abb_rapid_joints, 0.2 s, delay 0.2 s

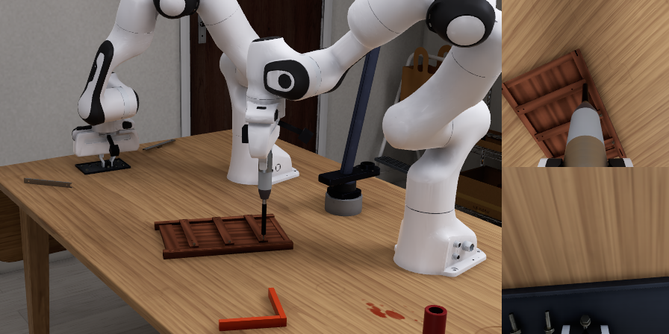R joints -2 32 -33 139 54 21 17, 386 -673 15, 0 0 -100, 99 -17 0, 2. L joints -80 34 120 155 -38 52 27, 335 100 221, -1 1 -100, 71 71 0, 32. Camera 1359 1529 774, -54 -78 -31, -83 56 2
T_ROB_R: MoveAbsJ [-2.2,32.3,-32.8,139.3,54.0,21.1,16.7], vmax, fine, tool0;
T_ROB_R: g_MoveTo 1.8;
T_ROB_L: MoveAbsJ [-79.9,34.1,120.4,155.0,-38.5,51.7,26.8], vmax, fine, tool0;
T_ROB_L: g_MoveTo 32.2;

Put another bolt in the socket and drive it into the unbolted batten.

T_ROB_R: g_MoveTo 0.0;
T_ROB_L: MoveAbsJ [-79.6,33.6,119.8,155.1,-38.6,51.0,26.8], vmax, fine, tool0;
T_ROB_L: g_MoveTo 0.4;
